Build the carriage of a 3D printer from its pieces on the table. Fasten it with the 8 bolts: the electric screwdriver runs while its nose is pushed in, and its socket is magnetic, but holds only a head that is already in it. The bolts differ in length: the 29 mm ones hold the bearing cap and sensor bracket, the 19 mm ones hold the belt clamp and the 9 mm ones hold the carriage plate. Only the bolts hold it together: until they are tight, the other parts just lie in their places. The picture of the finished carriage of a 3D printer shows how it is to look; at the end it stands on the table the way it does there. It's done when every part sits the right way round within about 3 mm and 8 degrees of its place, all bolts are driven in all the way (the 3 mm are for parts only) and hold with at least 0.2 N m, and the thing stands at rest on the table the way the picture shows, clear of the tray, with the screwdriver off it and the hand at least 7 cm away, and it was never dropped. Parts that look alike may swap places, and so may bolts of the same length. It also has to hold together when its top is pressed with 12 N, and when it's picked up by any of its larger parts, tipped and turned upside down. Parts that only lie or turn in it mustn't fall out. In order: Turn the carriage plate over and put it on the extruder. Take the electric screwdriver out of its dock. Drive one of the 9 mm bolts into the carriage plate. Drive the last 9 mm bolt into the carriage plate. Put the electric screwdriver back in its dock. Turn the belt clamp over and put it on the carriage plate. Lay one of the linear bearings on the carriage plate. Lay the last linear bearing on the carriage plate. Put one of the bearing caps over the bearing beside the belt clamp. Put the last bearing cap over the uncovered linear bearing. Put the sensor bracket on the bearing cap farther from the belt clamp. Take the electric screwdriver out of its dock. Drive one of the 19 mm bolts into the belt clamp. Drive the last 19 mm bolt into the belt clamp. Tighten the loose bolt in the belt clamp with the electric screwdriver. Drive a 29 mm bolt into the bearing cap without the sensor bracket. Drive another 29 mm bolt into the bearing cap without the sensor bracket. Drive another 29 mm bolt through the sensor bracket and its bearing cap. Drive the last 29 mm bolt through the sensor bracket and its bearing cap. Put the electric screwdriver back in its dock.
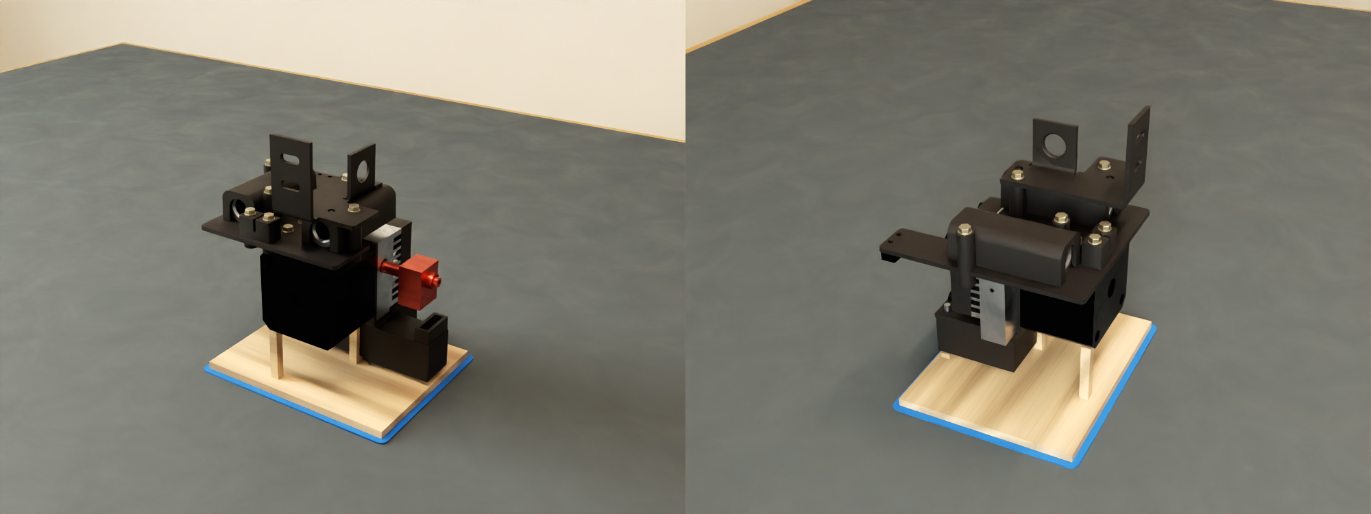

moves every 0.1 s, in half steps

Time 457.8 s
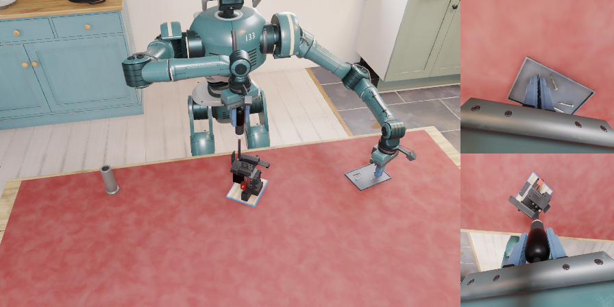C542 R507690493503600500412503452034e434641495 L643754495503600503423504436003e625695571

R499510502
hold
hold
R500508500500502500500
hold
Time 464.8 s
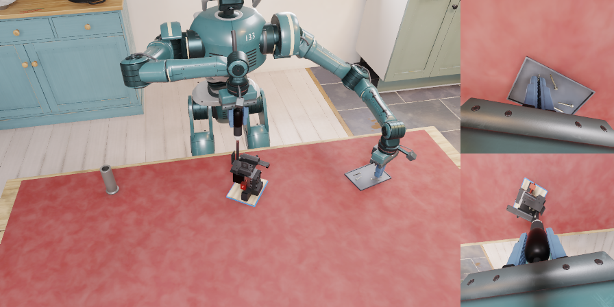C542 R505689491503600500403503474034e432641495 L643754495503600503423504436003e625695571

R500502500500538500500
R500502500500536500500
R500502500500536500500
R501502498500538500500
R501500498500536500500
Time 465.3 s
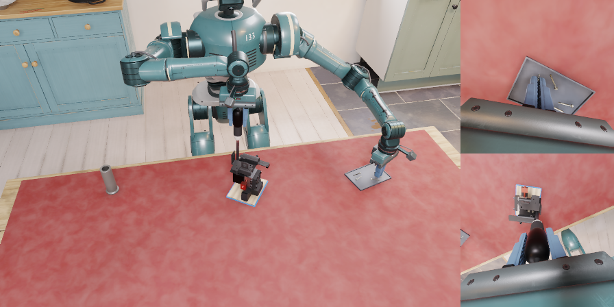C542 R505689491502600499400502509034e432640495 L643754495503600503423504436003e625695571

R500500500500536500500
R500502500500536500500
R500500500500534500500
R500500500500520500500
hold
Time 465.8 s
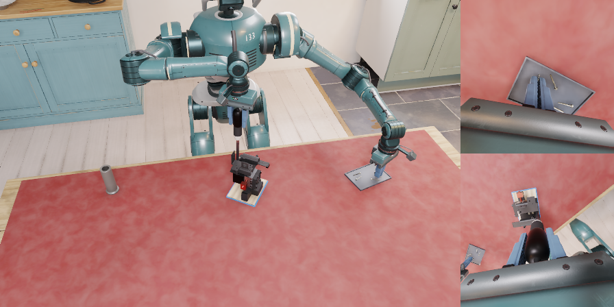C542 R505689492502600498406502535034e433639495 L643754495503600503423504436003e625695571

hold
hold
Re508568484
hold
hold
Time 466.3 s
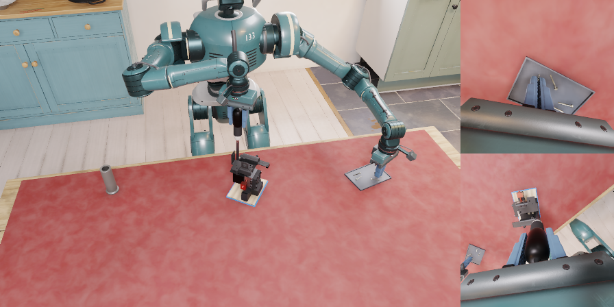C542 R505689492502600498406502534034e433647493 L643754495503600503423504436003e625694571

hold
hold
hold
hold
hold
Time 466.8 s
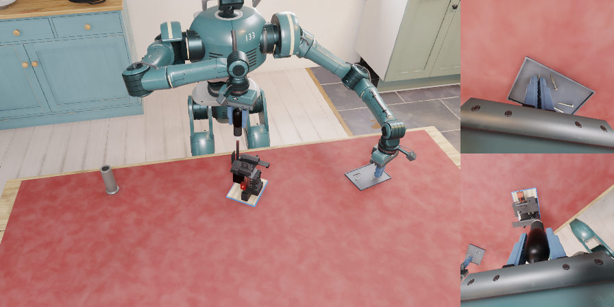C542 R505689492502600498406502534034e433647493 L643754495503600503423504436003e624694571

hold
hold
hold
hold
R500502500
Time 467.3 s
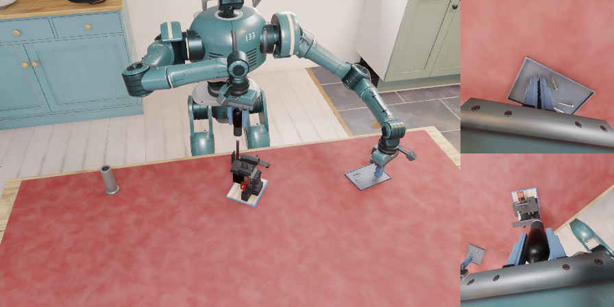C542 R505689492502600498406502534034e433647493 L643754495503600503423504436003e624694571

R500504500
R500506500500502500500
R500508500
hold
hold
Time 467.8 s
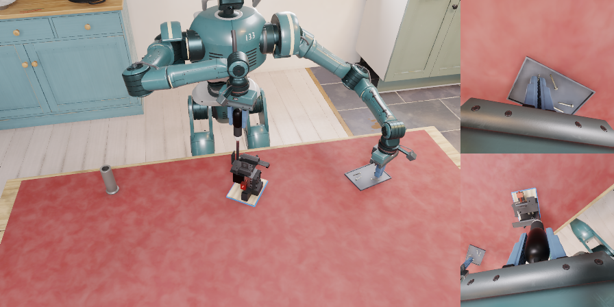C542 R505690492502600498406502535034e433647493 L643754495503600503423504436003e624694571

R501508498
hold
hold
R500506500500502500500
R500508500
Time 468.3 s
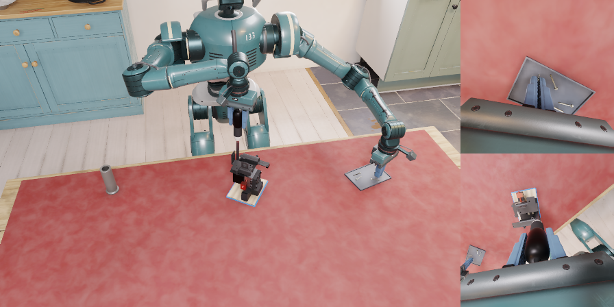C542 R505690492502600498407502536034e434647493 L643754495503600503423504436003e624694571

hold
hold
hold
R500508500
R500508500500502500500
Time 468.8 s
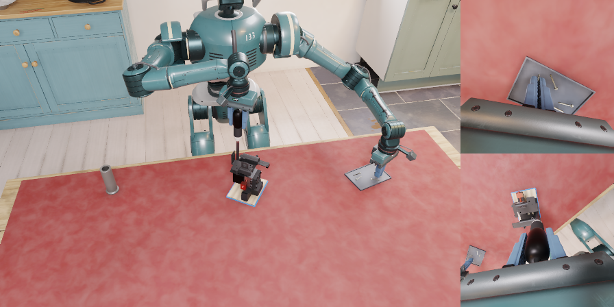C542 R505690492502600498407502536034e434648493 L643754495503600503423504436003e624694571

hold
hold
R498508499
hold
hold
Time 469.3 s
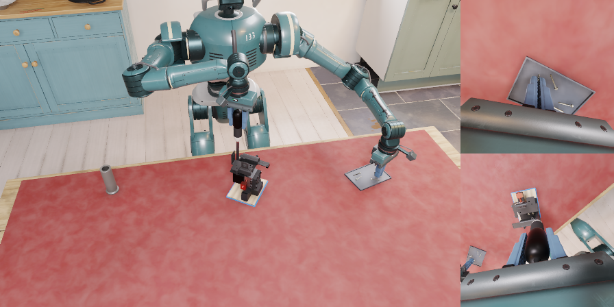C542 R505691492502600498407502537034e433648493 L643754495503600503423504436003e624694571

R500508500500502500500
hold
hold
hold
hold
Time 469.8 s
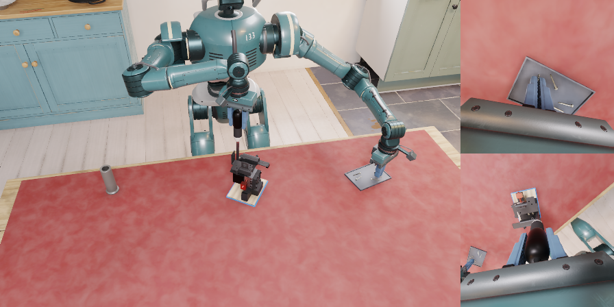C542 R505691492502600498407503537034e433648493 L643754495503600503423504436003e624694571

R501508498
R501508498502502501500
hold
R500508500500502500500
hold
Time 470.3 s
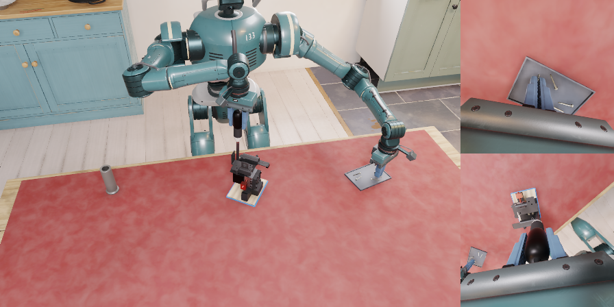C542 R505691492502600498408502538034e433648493 L643754495503600503423504436003e624694571

hold
hold
R498508499500502500500
hold
hold
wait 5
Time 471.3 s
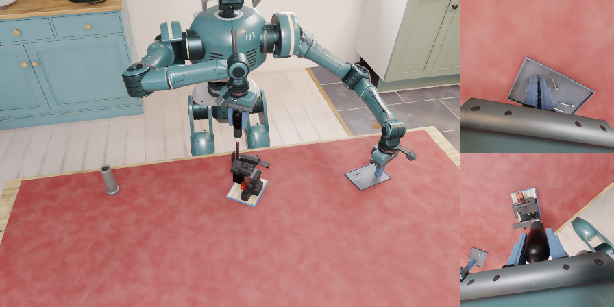C542 R505691492502600498408502539034e433648493 L643754495503600503423504436003e624694571

Re509556492
hold
hold
hold
R500508500
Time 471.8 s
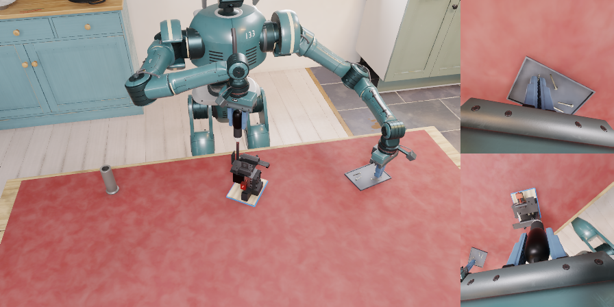C542 R505691492502600498408502539034e435654492 L643754495503600503423504436003e624693570

hold
hold
hold
hold
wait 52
R501504498e496496501
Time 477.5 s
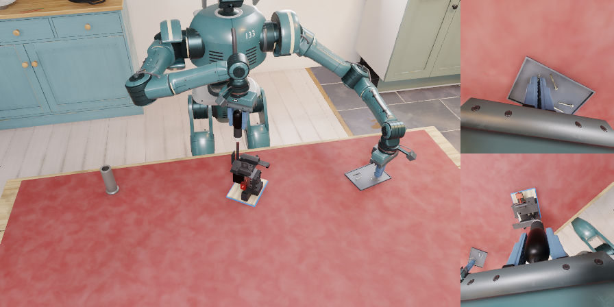C542 R505691492502600498408502539034e435654492 L643754495503600503423504436003e624693570

R501502498e496486501
R500500500
R498500499e493486502
hold
hold
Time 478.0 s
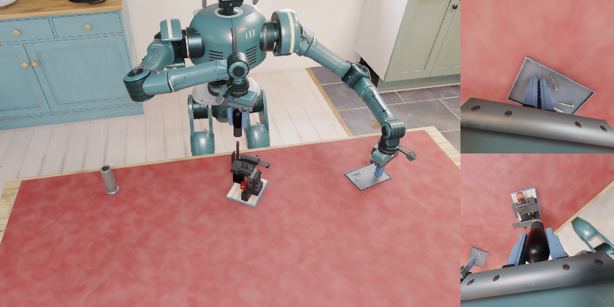C542 R505690492502600498408502539034e434651493 L643754495503600503423504436003e624693570

hold
hold
hold
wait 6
R500506500
R500506500500502500500
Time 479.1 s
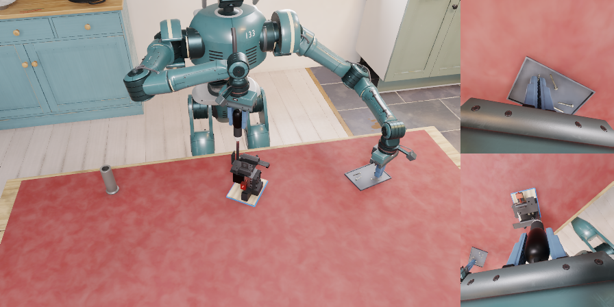C542 R505690492502600498408502539034e434651493 L643754495503600503423504436003e624693570

R500506500
R500508500
hold
hold
hold
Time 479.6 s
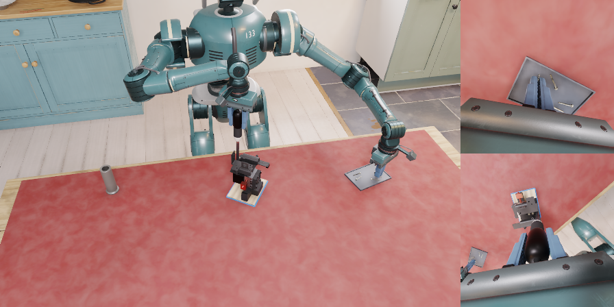C542 R505691492502600498408502539034e434651493 L643754495503600503423504436003e624693570

R500508500
R500508500500502500500
hold
hold
R501508498502502501500
hold
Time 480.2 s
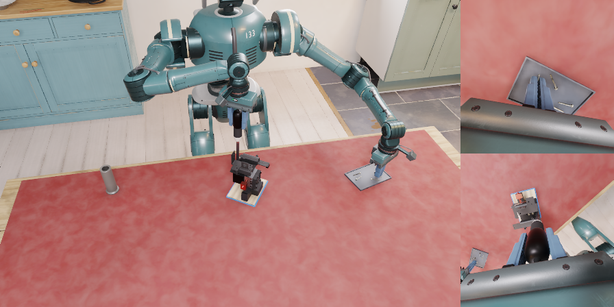C542 R505691492502600498409502540034e434651493 L643754495503600503423504436003e624693570

hold
hold
R498508499501502498500
hold
R500508500
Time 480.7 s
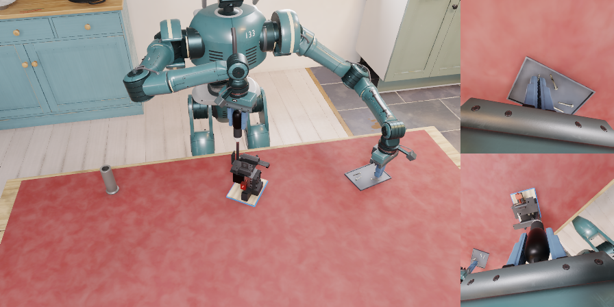C542 R505691492502600498409503541034e434651493 L643754495503600503423504436003e624693570

hold
hold
R500508500
R500508500500502500500
hold
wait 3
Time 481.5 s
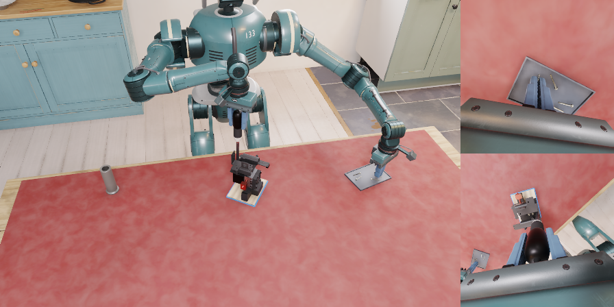C542 R505691492502600498409502542034e434651493 L643754495503600503423504436003e624693570

Re503524499
hold
hold
hold
hold
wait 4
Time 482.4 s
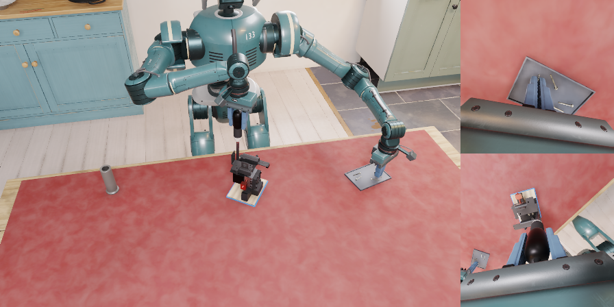C542 R505691492502600498409502542034e434654492 L643754495503600503423504436003e624694570

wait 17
R500500500 L500490500
R500482500e497472503 L500472500
R500468500e496450505 L500456487499498502500e503482491
R500454500e496442507 L498448468500496506500
R500450500e497442509 L483440452501490515500
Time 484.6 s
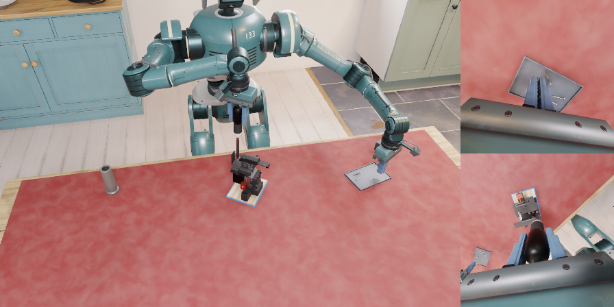C542 R505685492502600498409502542034e434645493 L643745492501600502424502435003e625691568

R501452498e498444512 L459436446504480527500
R501448498 L435432450503470539500
R499448502e502458511 L413440464504462550500
R511450506500494500500e508450513 L400454478506458557500
R526454511500484500500 L396464490506456561500
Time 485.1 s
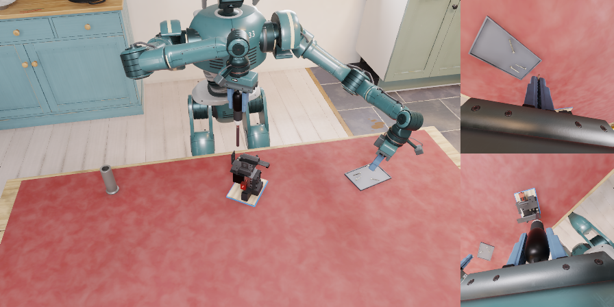C542 R506672492502600498409502541034e435632496 L626731481463593501449480416003e620691556

R544464519500472500500 L394472500506456561500
R563480526501462498500e558486503 L391478505506456561500
R573492529501456498500 L389482511505454561500
R574502532500454500500 L390486517505454561500
R572510531500454500500 L395490523505458559500
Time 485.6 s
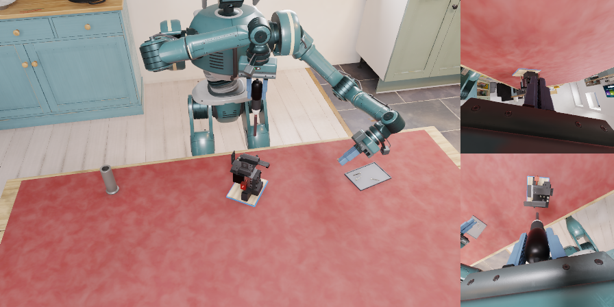C542 R522667498502600500400502507034e451628497 L597727485422560480503471404003e615706569

R570516530499454497500 L397496528506460557500
R570520530499454497500 L400502533505460554500
R568526530500456500500 L405508537504464550500
R565534526498460499500 L414514542504468544500
R561542525498462499500 L419520546503472539500
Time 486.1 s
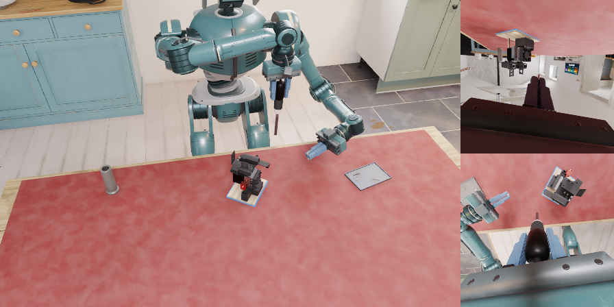C542 R541674505503600500406503466034e469633500 L570729495415521452546488412003e597724595

R550546521498468499500 L427526553502476532500
R535550514500478500500 L432534561502480526500
R518546508500488500500 L446534558502488518500
R505536504 L463530547501496509500
R501524503 L477520530
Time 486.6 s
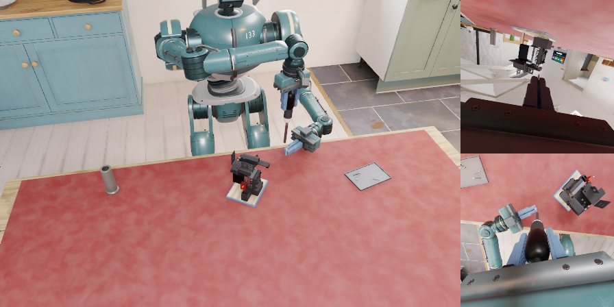C542 R549687509503600500414503449034e477639501 L554738510420505440561501420003e577727616

L491510514500500500500
hold
hold
hold
hold
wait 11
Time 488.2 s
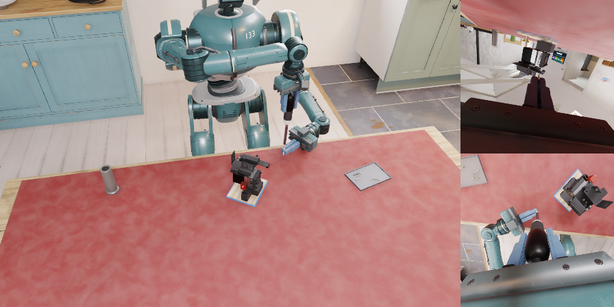C542 R549688509503600500414503449034e477640501 L553739512420505440561501420003e576727617

R500508500
R499518502
R499524502
R501522503
R501516503
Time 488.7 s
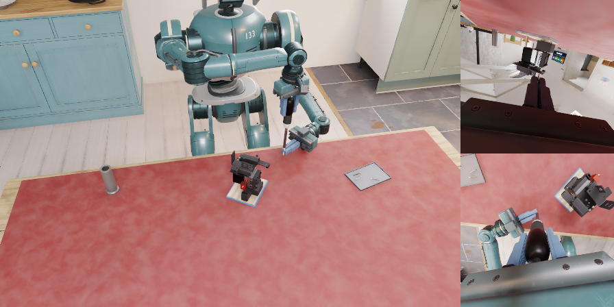C542 R549693509503600500414503450034e477642500 L553739512420505440561501420003e576727617

R499510502
R500506500
R500506500
R500508500 L500498500
R500508500
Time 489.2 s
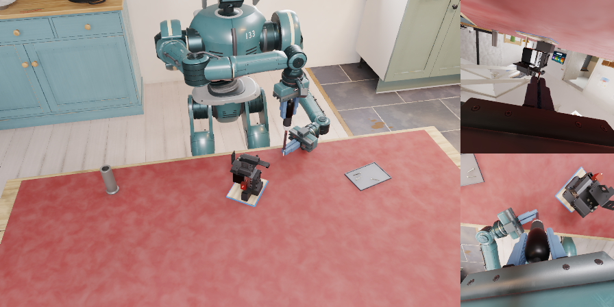C542 R549695509503600500414503449034e477643500 L553739512420505440561501420003e576727618

L498496499494500504500
R498506499 L499494497490500511500
R500506500 L499494497492500510500
R500508500
R499508502 L500496500497500501500
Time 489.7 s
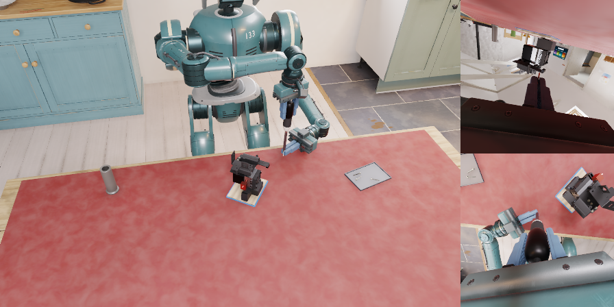C542 R549696509503600500414503449034e477643500 L553740511420499440560501420003e574728617

R499510502
hold
hold
hold
hold
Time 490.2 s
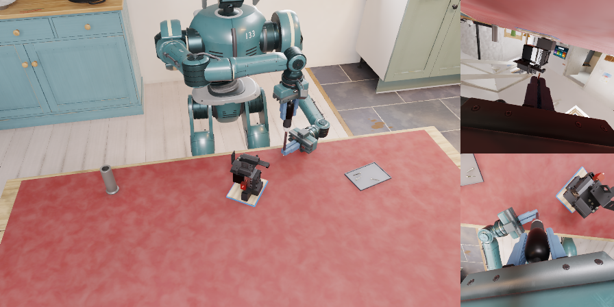C542 R549696509503600500414503449034e477644500 L553740511420499440560501420003e574728616

R498500499
R500494500
R500500500 L500500500500500500500
hold
hold
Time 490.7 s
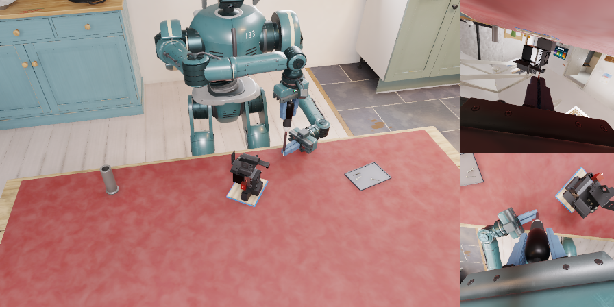C542 R549696509503600500414503449034e477643500 L553740511420499440560501420003e574728616

R499502502
hold
hold
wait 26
R500498500
R500496500 L500498500500500500508
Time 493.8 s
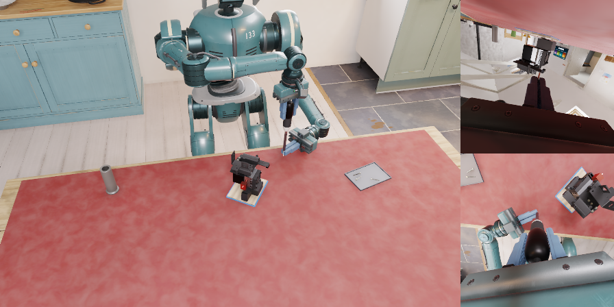C542 R549696509503600500414502449034e477643500 L553740511420499440560501420003e574728616

hold
hold
hold
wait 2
R500496500 L503500503
R500490500 L516500514
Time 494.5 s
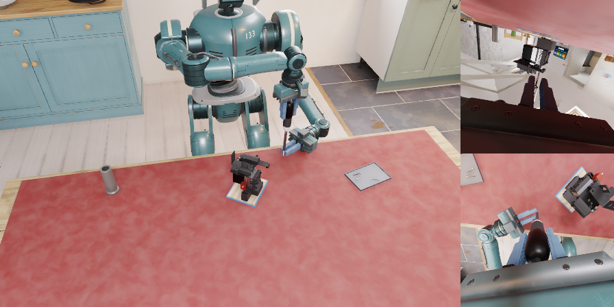C542 R549695509503600500414503449034e477643500 L553739511420499440560501420011e574728617

R498480499 L531500526
R494466498498500499500 L552500528504500493500
R486456493 L572500525512502483500
R475450487 L587498506524504468500
R467450480 L595500488533504454500
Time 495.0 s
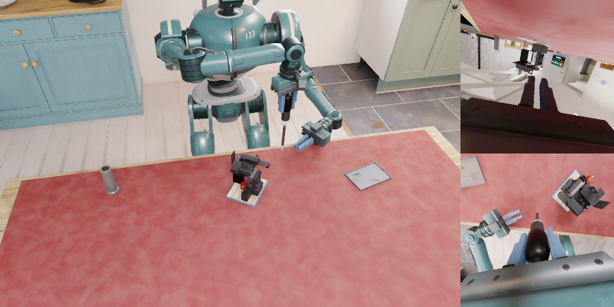C542 R546686508503600500414503449034e474639499 L569739517420515442559501419011e586722620

R457454477 L598500472538506445500
R453458476 L601500465539506441503
R452464473 L602502461542506438500
R453466471 L600502460542506438497e600424405
R450474472502500501500 L596504461542504440497
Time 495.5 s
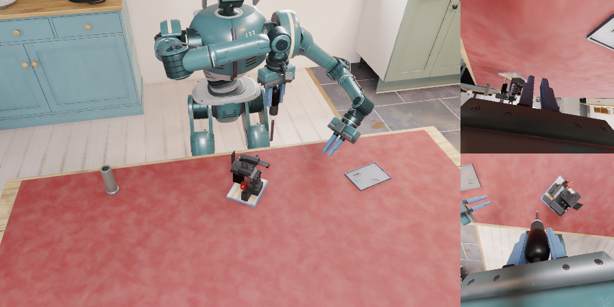C542 R534676501503600500414503449034e462635497 L596737508442572463554501416009e619703602

R450480474 L593506462539504441500e536464394
R453490476 L592512460539504441497e503496385
R461502478 L591518457541504442500
R474516485 L576530463534504450500
R486524491 L557542471526506460504
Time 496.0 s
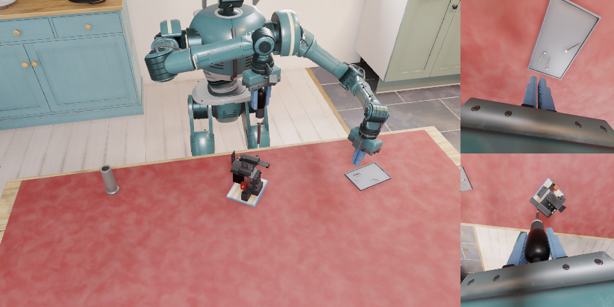C542 R523675495503600501414503449034e451636495 L620739497487599497552504415005e622698573

R496524499 L529550484514504477500
R500522500500498500500 L509546492
R499512502 L498530499
L496512501
R500498500
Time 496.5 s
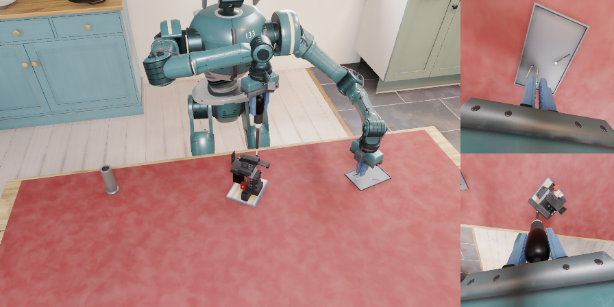C542 R522680494503600500414503449034e450638494 L624748495497600503551504414008e620700568

L498500499500500500500
hold
hold
hold
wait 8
L500504500
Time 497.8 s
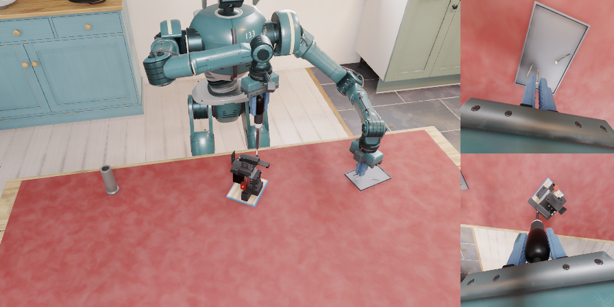C542 R522680494503600500414503449034e450638494 L624748495497600503551504414008e619700568

L500510500500502500500
L500512500
L500512500
L500512500
L500512500
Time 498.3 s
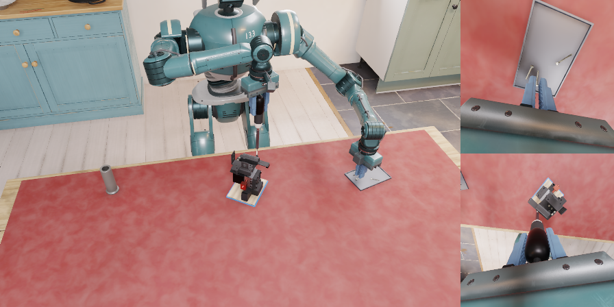C542 R522680494503600500414503449034e450638494 L624751494497600503551504414008e619701568

L500510500
L500510500
L500510500
L500508500
L499506502
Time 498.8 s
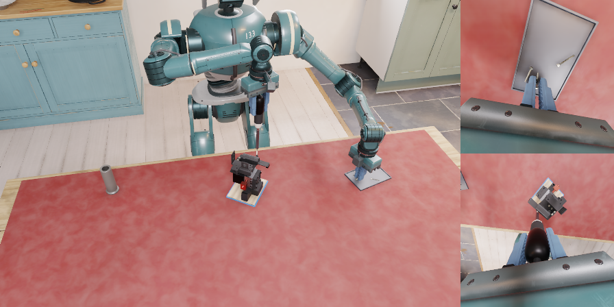C542 R522680494503600500414503449034e450638494 L624753494497600503551504414008e618701568

L501504503
L502504501
L500504500
L498504499
L500504500
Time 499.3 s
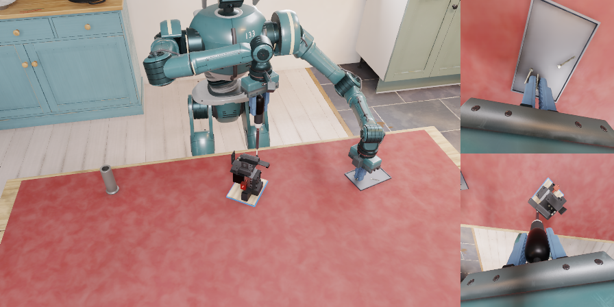C542 R522680494503600500414503449034e450638494 L624754494497600503551504414008e618702568

L500500500
hold
hold
hold
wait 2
L500500500500500500497
